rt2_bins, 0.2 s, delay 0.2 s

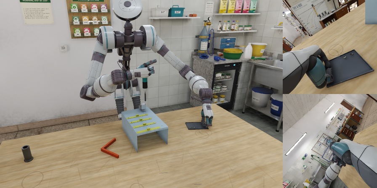R 563 23 435, -55 84 3, 84 54 3, 0, tips 84 118 98, 32 50 83, 7 49 83. L 746 374 2, 3 -10 -99, -98 20 -5, 0, tips 24 -46 133, 27 -71 135, 8 -54 93. Base. Camera 1755 -470 752, -88 30 -37, 33 94 -1

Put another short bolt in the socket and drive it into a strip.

0 128 128 128 128 128 128 255 128 128 128 128 128 128 128 128 128 128 128 128 128 128 128 255 128 128 128 129 129 128 128 128 128 128 128 128
